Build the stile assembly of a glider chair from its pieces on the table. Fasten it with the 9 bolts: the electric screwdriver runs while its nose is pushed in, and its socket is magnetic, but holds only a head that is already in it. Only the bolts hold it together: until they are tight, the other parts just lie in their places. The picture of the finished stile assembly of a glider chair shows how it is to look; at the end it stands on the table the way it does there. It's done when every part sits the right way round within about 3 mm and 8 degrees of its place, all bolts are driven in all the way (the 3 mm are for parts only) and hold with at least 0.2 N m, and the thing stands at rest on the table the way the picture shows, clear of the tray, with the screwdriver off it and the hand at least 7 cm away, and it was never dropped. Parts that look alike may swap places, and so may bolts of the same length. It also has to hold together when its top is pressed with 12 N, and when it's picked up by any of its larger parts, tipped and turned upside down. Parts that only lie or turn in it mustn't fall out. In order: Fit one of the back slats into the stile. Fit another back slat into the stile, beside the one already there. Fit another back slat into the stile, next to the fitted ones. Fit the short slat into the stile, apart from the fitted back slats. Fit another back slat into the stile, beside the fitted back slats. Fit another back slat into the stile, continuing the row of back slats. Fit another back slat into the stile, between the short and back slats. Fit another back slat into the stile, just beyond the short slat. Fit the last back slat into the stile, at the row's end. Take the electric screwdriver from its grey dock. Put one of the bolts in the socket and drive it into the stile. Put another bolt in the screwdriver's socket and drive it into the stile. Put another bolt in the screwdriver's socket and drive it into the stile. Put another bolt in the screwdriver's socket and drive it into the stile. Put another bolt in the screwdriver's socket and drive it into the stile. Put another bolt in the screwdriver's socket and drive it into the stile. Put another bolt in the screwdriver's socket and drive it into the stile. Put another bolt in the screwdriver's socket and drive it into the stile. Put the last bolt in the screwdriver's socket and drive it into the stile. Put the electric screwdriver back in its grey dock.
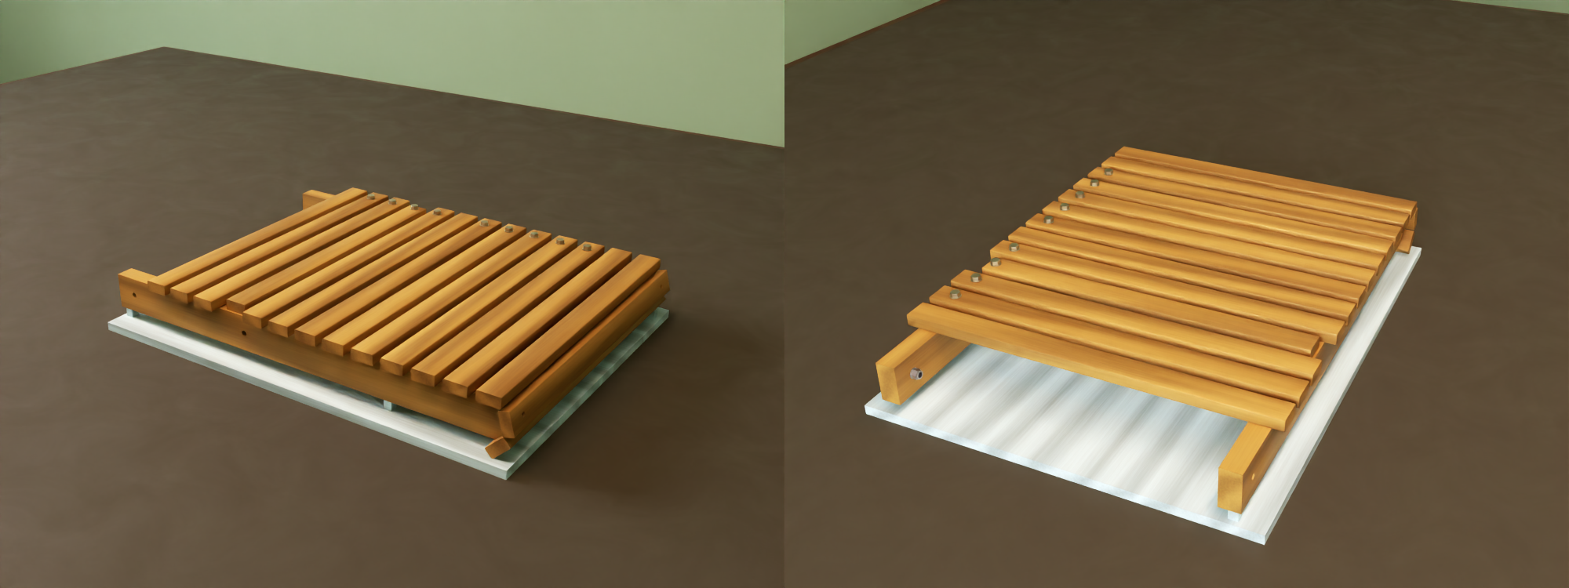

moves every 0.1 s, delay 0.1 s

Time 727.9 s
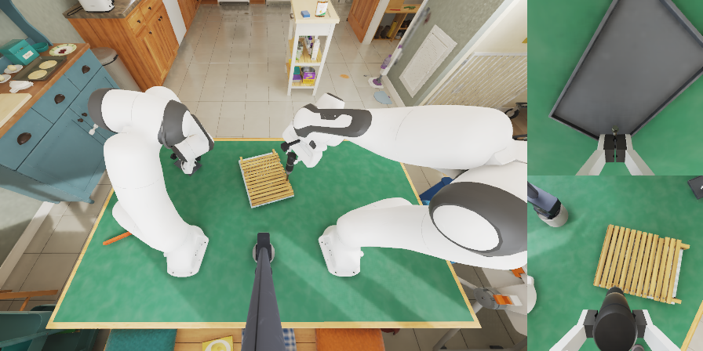C559 R531659367460589477450500587036e591559280 L398718400500600500500500600002e426576341 E500560

hold
hold
hold
hold
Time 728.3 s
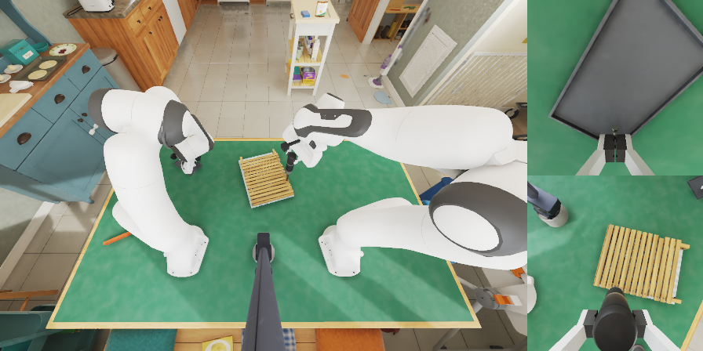C559 R531659367460589477450500587036e591559279 L398718400500600500500500600002e426576341 E500560

R500501500
R500503500
R500504500
R500504500
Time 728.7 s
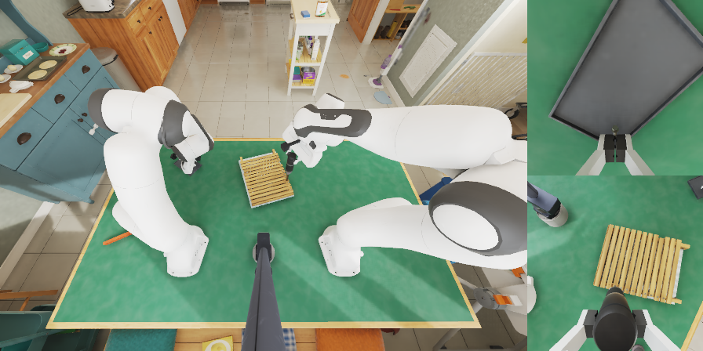C559 R531659367460588477450500587036e591559280 L398718400500600500500500600002e426576341 E500560

R500504500
hold
R500504500
R500504499
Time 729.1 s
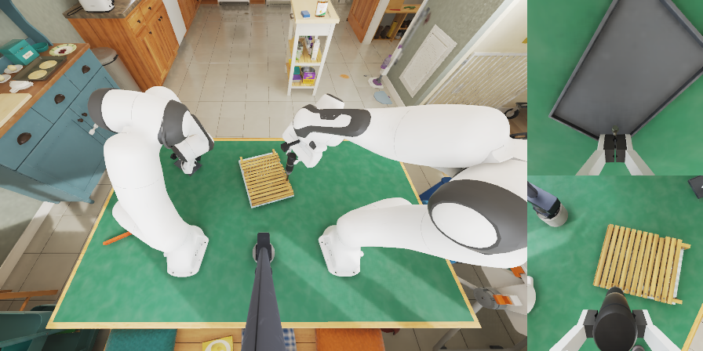C559 R531660367459588477450500587036e591559280 L398718400500600500500500600002e426576341 E500560

R500504499
R500504499
hold
hold
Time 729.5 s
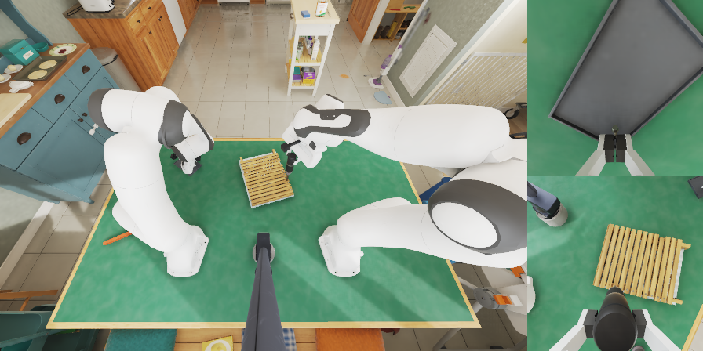C559 R531660367459588477450500587036e591559280 L398718400500600500500500600002e426576341 E500560

hold
hold
hold
R499504500e505499505
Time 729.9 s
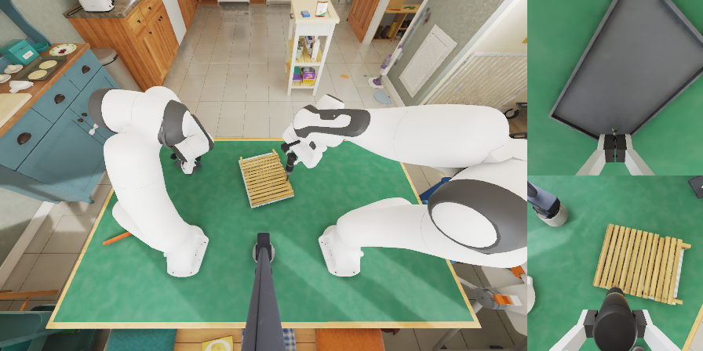C559 R531660367459588477450500587036e591559280 L398718400500600500500500600002e426576341 E500560

L502499500500498499500
R500504499 L504498501501495498500
R500504499 L507495503501490496500
R500505499 L510494504500485494500
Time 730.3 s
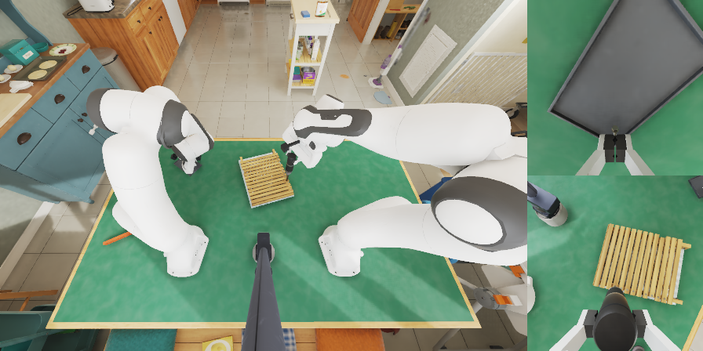C559 R531660367460588477450500587036e592559281 L399718400502600501497500600002e426576340 E500560

L514492505500481492500
L516490505500477490500
L517488507500476489500
L517488507499476488500
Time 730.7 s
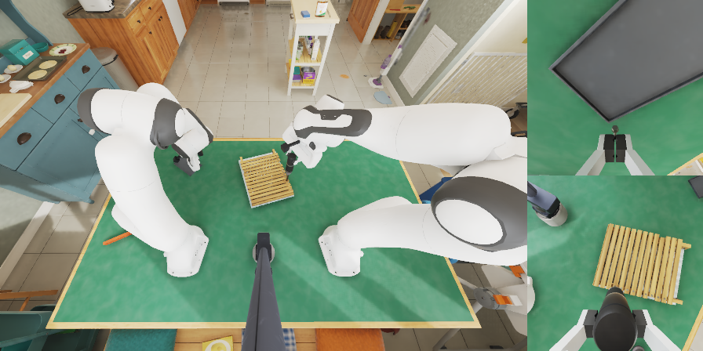C559 R531660367459588477450500587036e592559281 L405714402514599504464502593002e424573338 E500560

L518489508498476488500
L518489507496476488500
L518489506495476487500
L517489506495477487500
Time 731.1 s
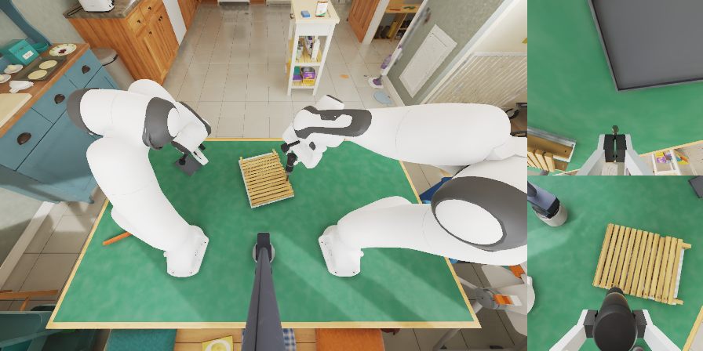C559 R531661367459588477450500587036e592559281 L413709405529595507434514574002e422571335 E500560

L518489506494477487500
L518489507493478487500
R500504500 L518489507493478487500
L518490506492478487500
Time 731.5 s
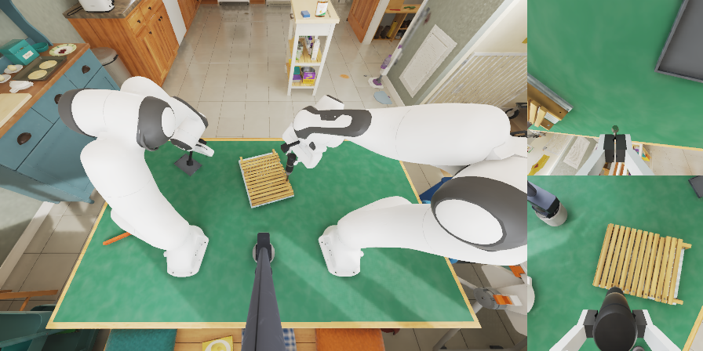C559 R531661367459588477450500587036e592559281 L420705408543589511418534546002e420570333 E500560

L518490506491479486500
R500504499 L517490507490480486500
L516490507489480486500e502500500
R499504499 L517490506488480486500
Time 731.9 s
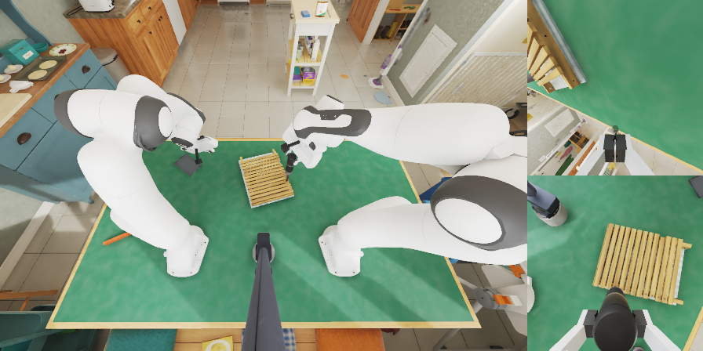C559 R531661367459588477450500587036e592559282 L428700411556581515417555512002e419569332 E500560

R499505500 L517491506487481485500
L517491506487482485500
L518492506486483485500
L518491507486483485500
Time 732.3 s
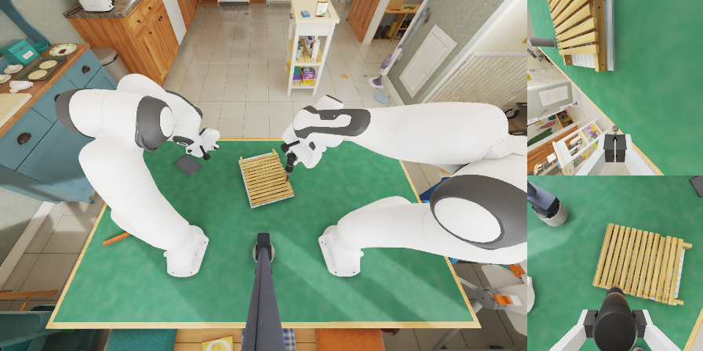C559 R531661367459588477450500587036e592559282 L435697413568571518433570477002e420569332 E500560

L517492507485484485500
R500505499 L517492506484485485500
L517493506484486485500
L517492506483486484500
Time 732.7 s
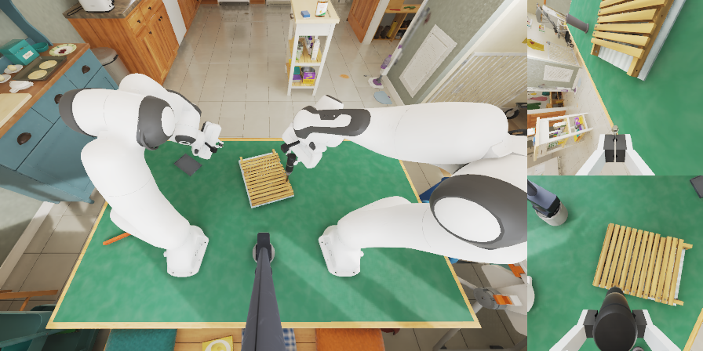C559 R531661367460588476450500586036e592559282 L443693416578559520458573446002e420570334 E500560

L517493506482487484500
L516493507482488484500
L517493506482489484500
L517493506482489484500
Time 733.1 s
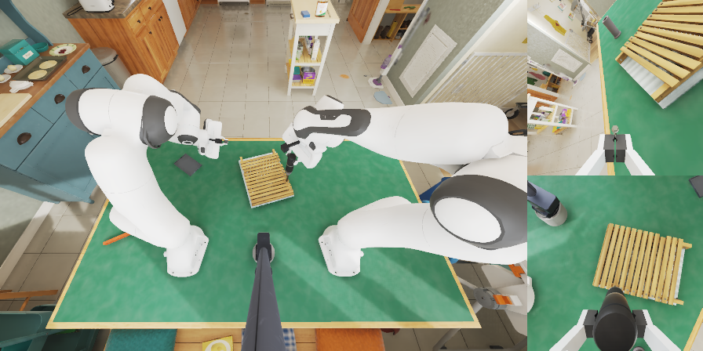C559 R531661367459588477450500587036e592559282 L450690419586545522488561422002e420572336 E500560

L517493507481490484500
R500504499 L516494506481492483500
L517494505480493483500
L516493506480493483500
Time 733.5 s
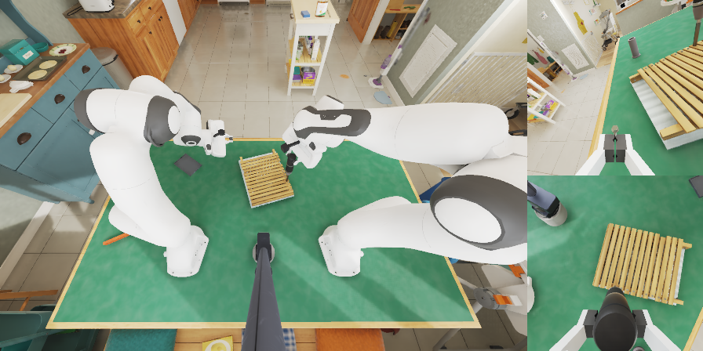C559 R531661367459588477450500587036e592559282 L458687421592530524512536407002e420574340 E500560

L516494506482494485500
L513495505484495487500
L510496503488497490500
L506497503492498493500
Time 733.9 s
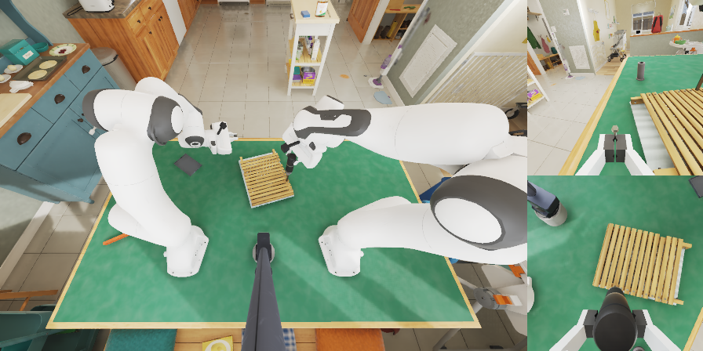C559 R531661367459588477450500587036e592559282 L464685424595517525524506403002e420577343 E500560

L503499502496499496500
hold
hold
L500500499
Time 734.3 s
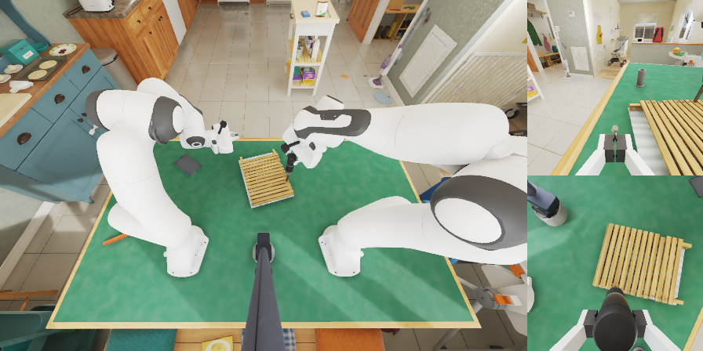C559 R531661367459588477450500587036e592559282 L465684424596514526526500403002e420578344 E500560

hold
R499505499
hold
hold
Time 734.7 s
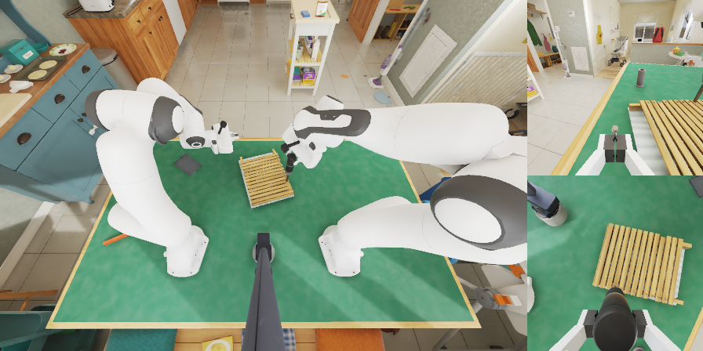C559 R531661367459588477450500587036e592559282 L465684424596514526526500403002e420578344 E500560

hold
R500504499
R499502500
R498501501499500500500
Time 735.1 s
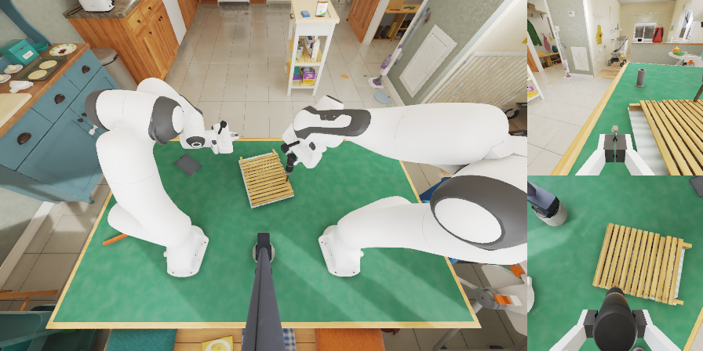C559 R531661367459588477450500587036e592559282 L465684424596514526526500403002e420578344 E500560

R497499504498500499500
R495500507496500498500
R493502510494500497500
R492503512493500497500
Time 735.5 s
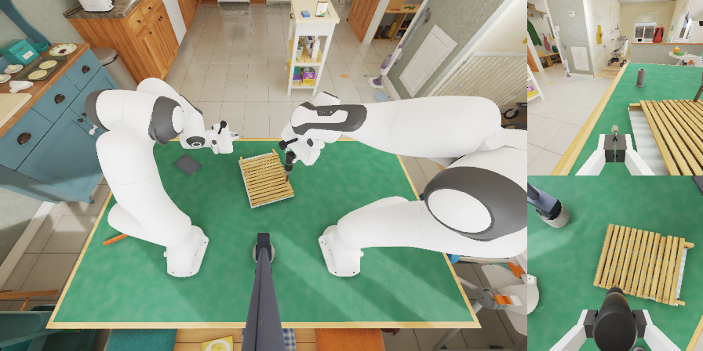C559 R529660369462588472450506587036e591558285 L465684424596514526526500403002e420578344 E500560

R492503513493500496500
R492504513492500496500
R492505514492500496500
R492505513492500496500
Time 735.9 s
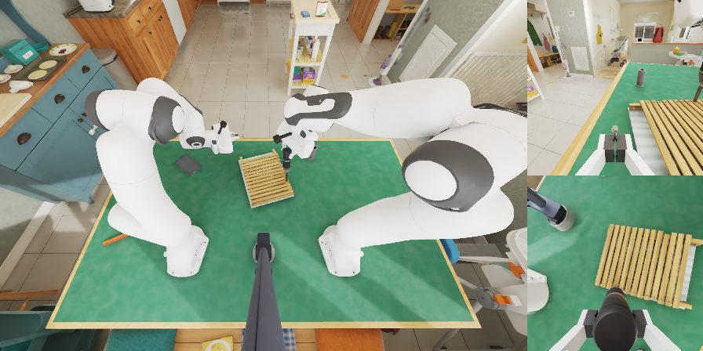C559 R526661375468587462451519585036e586558297 L465684424596514526526500403002e420578344 E500560

R492505513493500496500
R492506512493500497500
R493506511494501497500
R495505507496501498500
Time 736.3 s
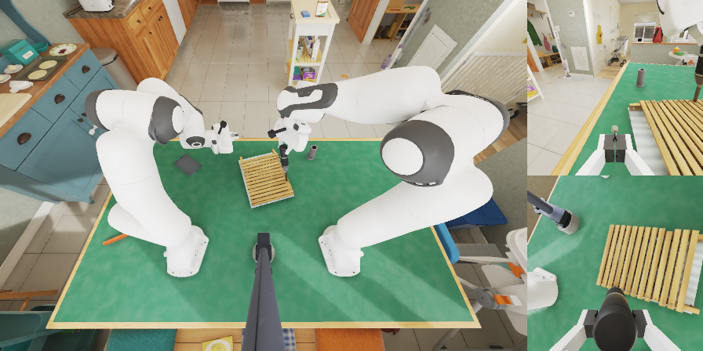C559 R523663381474584452452532582036e582560309 L465684424596514526526500403002e420578344 E500560

R496503504497500499500
R498501502
R499500500
R499497499
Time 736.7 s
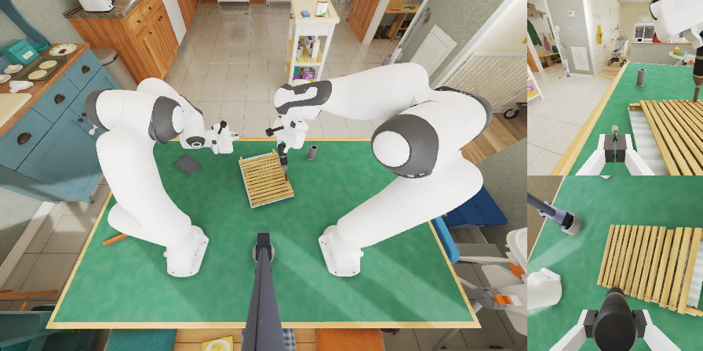C559 R522663383476583449453536581036e580562314 L465684424596514525526500403002e420578344 E500560

R499494500
R497487502
R493480505501500502500
R485475512503501503500
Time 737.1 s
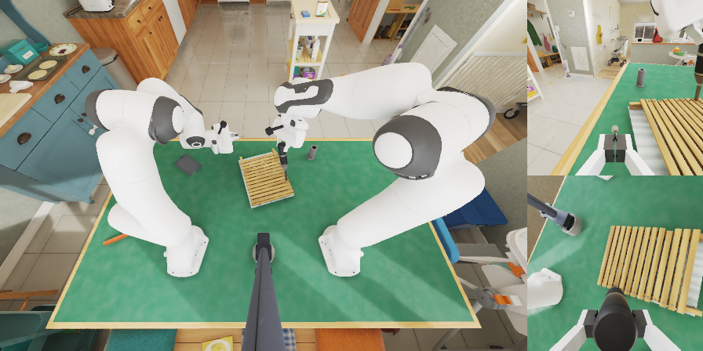C559 R521660383475583450453535581036e580562313 L465684424596514525526500403002e420578344 E500560

R477473517504501503500
R469471523505500503500
R463471527506500504500
R461474529505500504500
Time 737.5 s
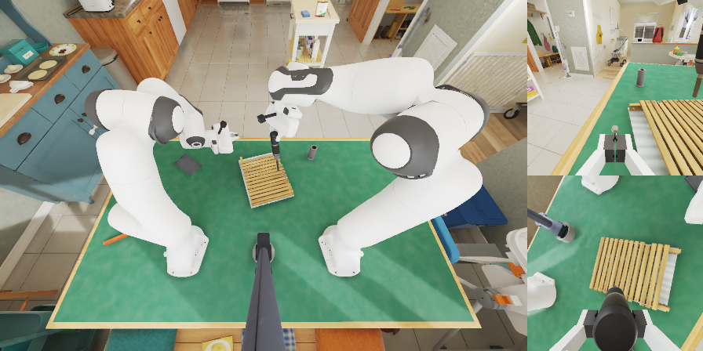C559 R510649391471585456452527583036e579562314 L465684424596514525526500403002e420578344 E500560

R460476530505500504500
R459477530506500504500
R459476529506500504500
R459475529506500504500
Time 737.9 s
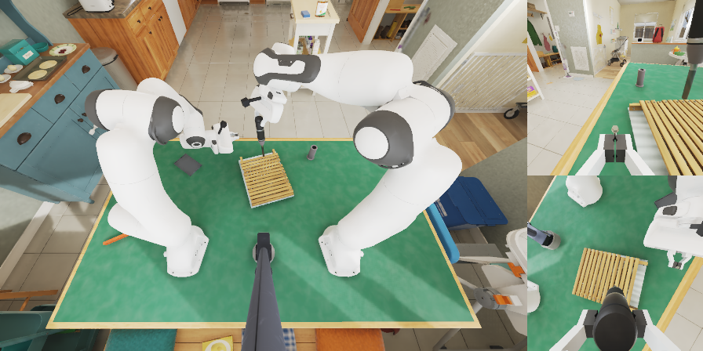C559 R495640402467586462451519585036e574566323 L465684424596514526526500403002e420578344 E500560

R460474529506501504500
R459473528506501504500
R461473528506500504500
R464477526506500504500
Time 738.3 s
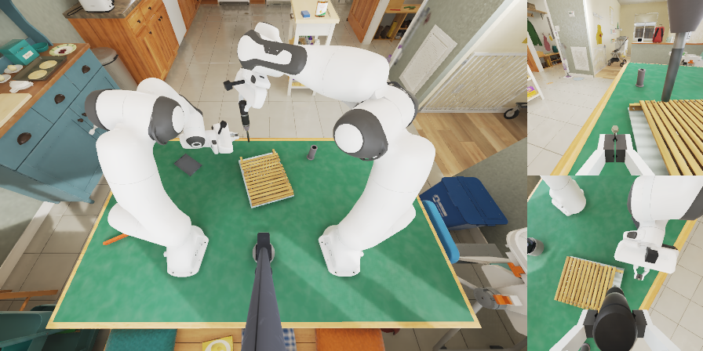C559 R476627416463588470450508586036e566573333 L465684424596514526526500403002e420578344 E500560

R470483521506500504500
R479493513504500503500
R489502508502501502500
R496507504501501501500
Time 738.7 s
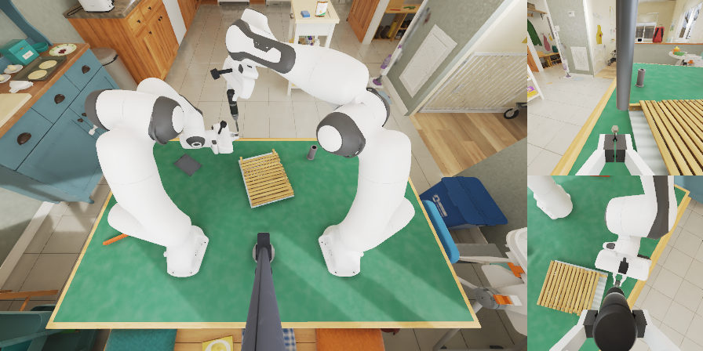C559 R465622423459588476450501586036e559582341 L465684424596514526526500403002e420578344 E500560

R499506501
R501503499
hold
hold
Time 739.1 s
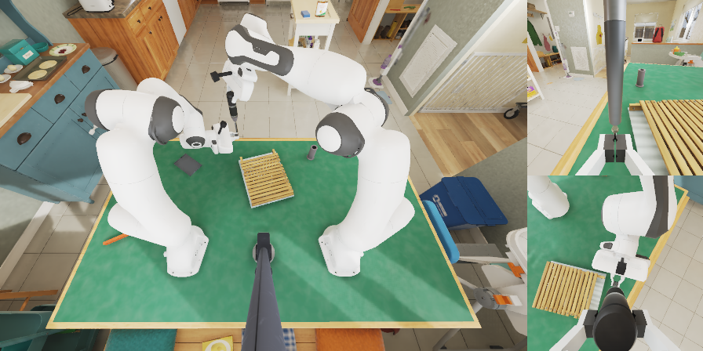C559 R464625424459588477450500587036e559583341 L465684424596514526526500403002e420578344 E500560

hold
R500499500
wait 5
R501501500
R501503500
R501505501
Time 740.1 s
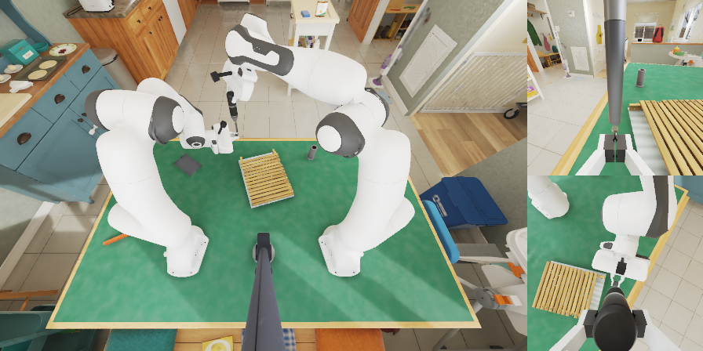C559 R464625424459588477450500587036e559582341 L465684424596514525526500403002e420578344 E500560

R501505501 L500499500
R501505500
R501504500
R500503500
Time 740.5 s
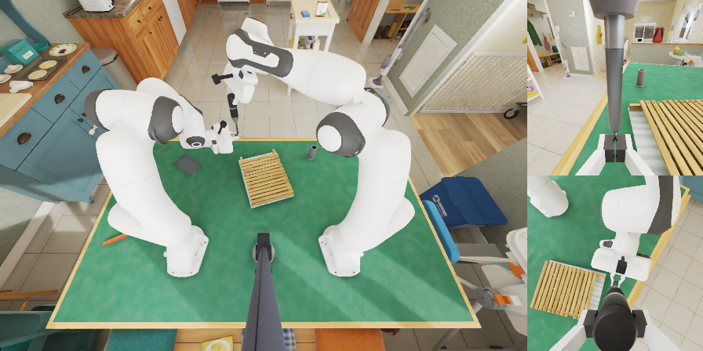C559 R465628424459588477450500587036e559582341 L465684424596514526526500403002e420577344 E500560

R500504500
R500505500
R500506500
R500506500
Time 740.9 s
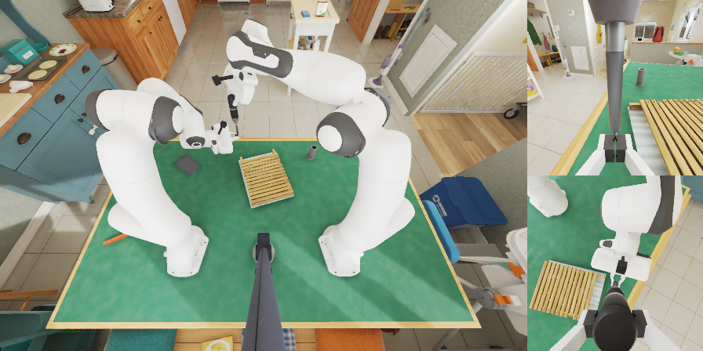C559 R465629424459588477450500587036e559582341 L465684424596514525526500403002e420578344 E500560

R500507500
R500508500
R499508500
hold
